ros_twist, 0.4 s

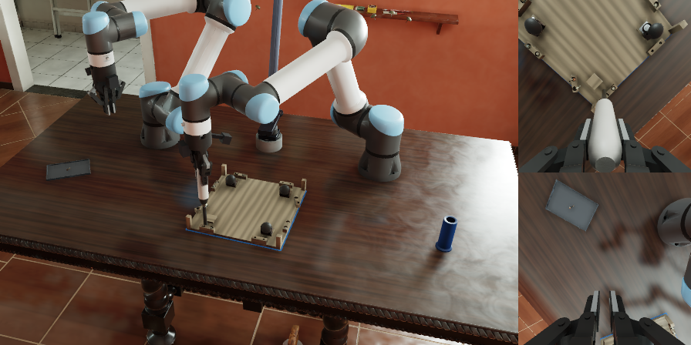R 338 -450 276, 0 0 -100, -87 50 0, 11. L 531 -73 203, 0 2 -100, 75 66 2, 29. Camera 1724 401 1075, -80 -20 -56, -25 97 1

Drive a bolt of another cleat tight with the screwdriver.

right_twist: {linear: {x: 0.000, y: 0.000, z: 0.000}, angular: {x: 0.00, y: 0.00, z: 0.00}}
right_gripper: {position: 0.011}
left_twist: {linear: {x: -0.003, y: 0.000, z: 0.036}, angular: {x: 0.00, y: 0.00, z: 0.00}}
left_gripper: {position: 0.020}
